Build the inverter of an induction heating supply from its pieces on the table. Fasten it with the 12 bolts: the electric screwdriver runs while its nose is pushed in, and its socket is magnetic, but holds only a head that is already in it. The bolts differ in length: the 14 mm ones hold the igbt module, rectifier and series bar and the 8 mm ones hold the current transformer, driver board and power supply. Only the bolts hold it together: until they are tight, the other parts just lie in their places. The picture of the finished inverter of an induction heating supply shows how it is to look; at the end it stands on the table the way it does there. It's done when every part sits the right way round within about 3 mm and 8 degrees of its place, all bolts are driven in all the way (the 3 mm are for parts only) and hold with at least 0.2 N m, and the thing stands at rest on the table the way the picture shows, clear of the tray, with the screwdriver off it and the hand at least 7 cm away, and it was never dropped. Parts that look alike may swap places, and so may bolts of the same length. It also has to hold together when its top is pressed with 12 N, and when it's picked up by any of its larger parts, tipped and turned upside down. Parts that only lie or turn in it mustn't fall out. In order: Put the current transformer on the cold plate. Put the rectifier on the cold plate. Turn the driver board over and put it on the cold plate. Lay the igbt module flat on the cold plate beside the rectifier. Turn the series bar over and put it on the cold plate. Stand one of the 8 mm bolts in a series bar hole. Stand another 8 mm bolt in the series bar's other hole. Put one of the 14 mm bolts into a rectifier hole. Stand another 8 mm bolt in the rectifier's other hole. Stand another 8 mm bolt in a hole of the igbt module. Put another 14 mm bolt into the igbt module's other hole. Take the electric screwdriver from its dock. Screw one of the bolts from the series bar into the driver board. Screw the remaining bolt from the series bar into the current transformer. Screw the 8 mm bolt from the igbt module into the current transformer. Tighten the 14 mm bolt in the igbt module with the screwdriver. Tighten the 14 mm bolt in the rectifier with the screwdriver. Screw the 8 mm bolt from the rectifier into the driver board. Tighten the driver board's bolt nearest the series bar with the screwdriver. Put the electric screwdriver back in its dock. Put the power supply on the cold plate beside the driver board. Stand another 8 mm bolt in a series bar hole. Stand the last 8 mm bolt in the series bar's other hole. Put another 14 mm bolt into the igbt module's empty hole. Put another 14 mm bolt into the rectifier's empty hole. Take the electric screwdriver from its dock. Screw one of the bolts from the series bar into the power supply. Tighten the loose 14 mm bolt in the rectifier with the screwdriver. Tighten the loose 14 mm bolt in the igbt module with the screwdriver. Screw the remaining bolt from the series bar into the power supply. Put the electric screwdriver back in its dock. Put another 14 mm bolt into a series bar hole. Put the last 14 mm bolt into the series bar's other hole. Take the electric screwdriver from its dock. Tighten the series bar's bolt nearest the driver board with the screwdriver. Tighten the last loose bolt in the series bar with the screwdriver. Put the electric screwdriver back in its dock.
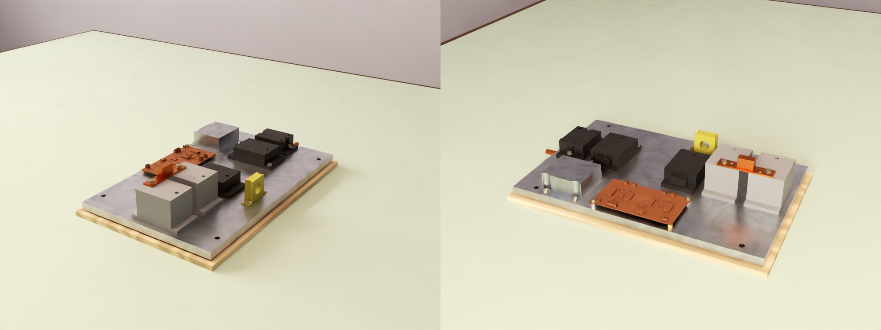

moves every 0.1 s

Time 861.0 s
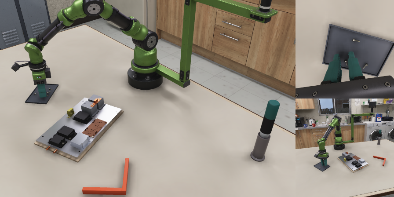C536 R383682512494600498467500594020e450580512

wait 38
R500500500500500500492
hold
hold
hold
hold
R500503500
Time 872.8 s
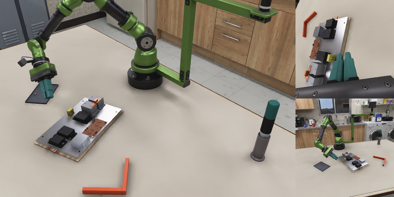C536 R402666484528566430410544506006e442577536

R511498482488486501500
R511498482488486501500
R511499482487485500500e484518505
R511500482487486500500
R510500482487486501500
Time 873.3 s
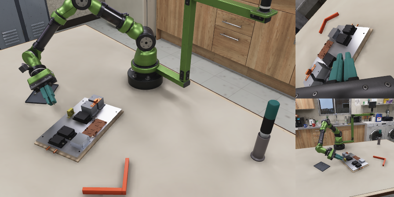C536 R408665473549547426414540468006e435585538

R510500482488486501500
R510500483488486501500
R510501484487486501500
R510501485487486501500
R509502485488486501500
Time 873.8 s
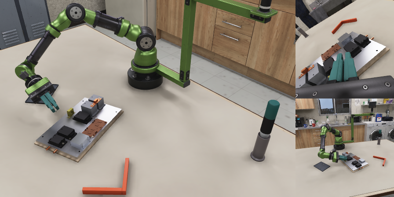C536 R413665464567532433426527439006e427598536

R508502486488486501500
R507503487487486501500
R507503488487486500500
R508504488488486500500
R508506488488487501500
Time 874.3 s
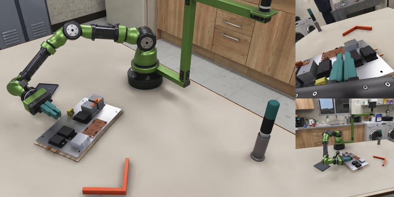C536 R417667457583519447445509417006e423615529

R507509490489489501500
R506511493491491501500
R505511495495494500500
R504510497498497500500
R503506499
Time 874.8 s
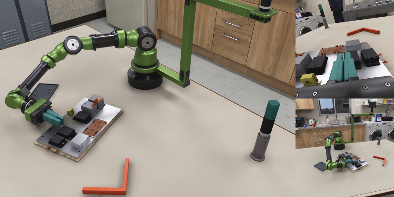C536 R420672454589514456455499410006e423628523

R501503500
hold
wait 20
R500501499
R500503499
R501505500
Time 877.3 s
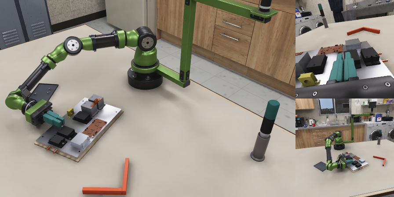C536 R420673454589514456455499411006e423629523

R500506500
R500506500
R500505500
hold
hold
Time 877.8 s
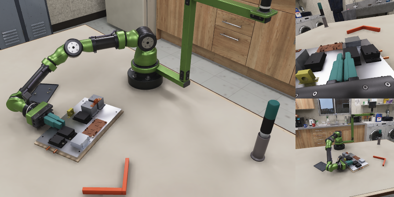C536 R421676454589514456455499411006e423631522

hold
hold
hold
hold
hold
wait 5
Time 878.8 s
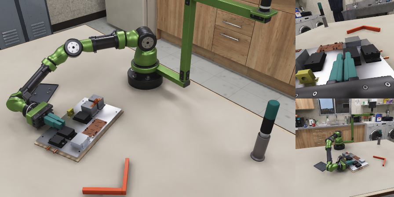C536 R421676454589514456455499411006e423631522

hold
hold
hold
hold
hold
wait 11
